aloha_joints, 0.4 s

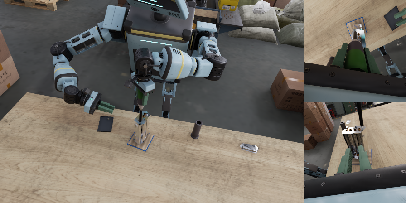R joints 73 58 -68 98 148 -51 90, 468 -153 195, 0 97 -24, 100 0 0, 16. L joints 121 10 -83 81 97 -100 28, 501 3 325, 0 0 -100, -69 -72 0, 36. Torso joints 447. Base. Camera 1243 134 1007, -73 -8 -67, -18 98 8
[2.106, 0.175, -1.447, 1.410, 1.700, -1.742, 0.494, 0.32, 1.268, 1.006, -1.186, 1.709, 2.578, -0.894, 1.567, 0.15, 0.447, 0.000, 0.000, 0.000]

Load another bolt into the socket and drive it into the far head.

[2.102, 0.178, -1.448, 1.416, 1.697, -1.739, 0.497, 0.24, 1.267, 1.006, -1.186, 1.710, 2.578, -0.894, 1.567, 0.15, 0.447, 0.000, 0.000, 0.000]
